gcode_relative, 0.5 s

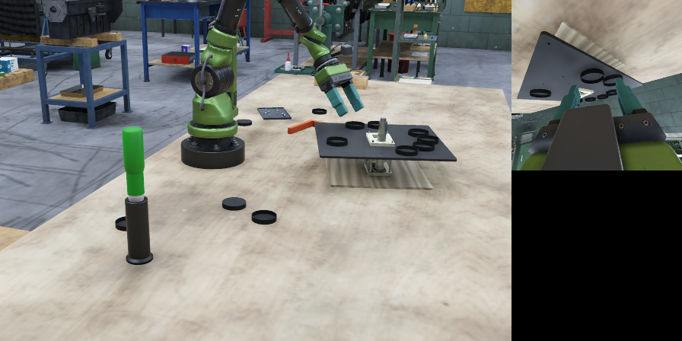R 334 160 132, 56 -24 -79, 39 92 0, 68. Camera 563 -1418 504, -28 90 -33, 95 30 1

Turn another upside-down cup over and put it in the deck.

G91 G1 X-80.6 Y65.6 Z-3.7 A8.3 B18.1 C3.3 S68.0
